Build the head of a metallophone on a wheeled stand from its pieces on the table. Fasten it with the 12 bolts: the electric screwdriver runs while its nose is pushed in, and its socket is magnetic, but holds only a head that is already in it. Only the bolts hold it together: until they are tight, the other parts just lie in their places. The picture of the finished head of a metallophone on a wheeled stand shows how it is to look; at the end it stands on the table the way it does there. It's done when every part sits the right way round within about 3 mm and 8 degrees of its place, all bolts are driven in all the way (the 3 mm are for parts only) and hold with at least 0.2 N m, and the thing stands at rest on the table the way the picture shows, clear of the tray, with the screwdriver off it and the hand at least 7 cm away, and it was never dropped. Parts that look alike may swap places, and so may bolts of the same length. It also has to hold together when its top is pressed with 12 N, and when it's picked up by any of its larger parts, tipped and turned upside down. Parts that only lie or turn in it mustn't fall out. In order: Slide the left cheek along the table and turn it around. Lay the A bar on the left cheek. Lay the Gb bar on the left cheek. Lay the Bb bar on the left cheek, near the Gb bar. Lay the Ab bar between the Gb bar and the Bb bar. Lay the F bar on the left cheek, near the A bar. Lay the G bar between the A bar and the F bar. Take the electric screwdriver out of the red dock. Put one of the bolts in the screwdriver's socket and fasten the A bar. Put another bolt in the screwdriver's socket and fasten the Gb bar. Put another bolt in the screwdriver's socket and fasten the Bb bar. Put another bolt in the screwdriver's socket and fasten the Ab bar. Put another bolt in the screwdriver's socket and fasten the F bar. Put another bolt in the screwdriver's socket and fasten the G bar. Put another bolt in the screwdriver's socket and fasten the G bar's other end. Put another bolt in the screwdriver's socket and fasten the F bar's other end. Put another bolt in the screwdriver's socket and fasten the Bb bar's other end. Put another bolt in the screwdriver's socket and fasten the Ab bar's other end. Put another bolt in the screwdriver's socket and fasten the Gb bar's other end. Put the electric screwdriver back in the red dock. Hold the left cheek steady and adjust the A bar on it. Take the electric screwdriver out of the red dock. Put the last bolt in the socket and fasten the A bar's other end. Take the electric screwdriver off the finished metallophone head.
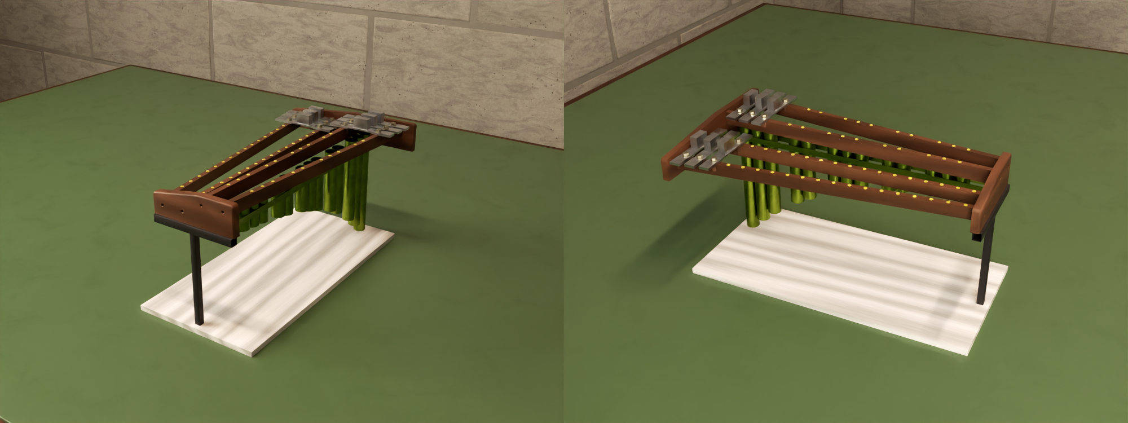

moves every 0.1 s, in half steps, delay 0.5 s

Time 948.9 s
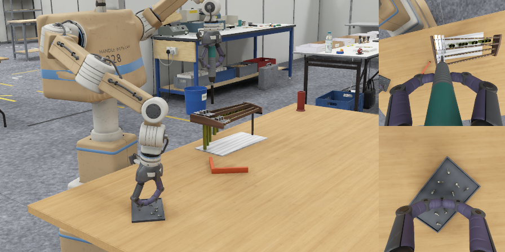C516 R470651587488598517572497569000t500493629i500506630e435553592 L522574717500600501576500565023t500521630i500481630e510492770

R515486559522506494500 L490524490
R517486559521508496500
R516486558521510496500
R513486555522510494500
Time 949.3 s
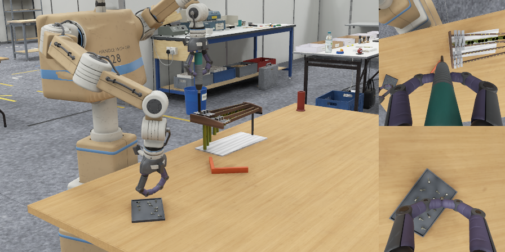C516 R474647599494595532574483565000t500493629i500506630e434553591 L509580702500600501576499565023t500521630i500481630e508494756

R512488557524510496500
R514486557522512497500
R513486558522512497500
R513486558522512497500
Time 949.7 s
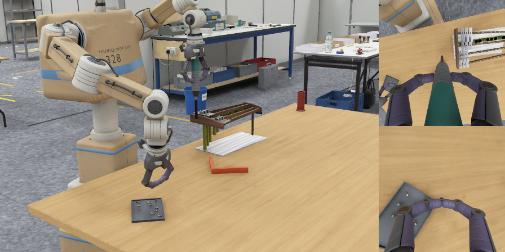C516 R478645610498589545577473558000t500493629i500506630e433555591 L509583701500600500576500565023t500521630i500481630e509496754

R513488558524514498500 Lt500487492
R513490558524514498500
R514490557524514498500 Li500520489
R516490555523516500500
